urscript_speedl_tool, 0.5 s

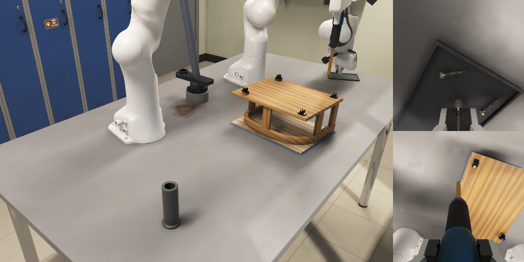R 476 230 1215, 2 100 -1, -50 0 -86, 34. L 732 591 1741, -1 100 -1, -29 1 96, 2. Camera 620, 0 47 88, 100 0 0

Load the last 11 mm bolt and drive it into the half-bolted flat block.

speedl(in_tool([0.000, 0.000, 0.000, 0.00, 0.00, 0.00]), a=5) # right
rq_move(254) # right
speedl(in_tool([0.109, -0.123, -0.053, 0.10, 0.38, -0.10]), a=5) # left
rq_move(254) # left
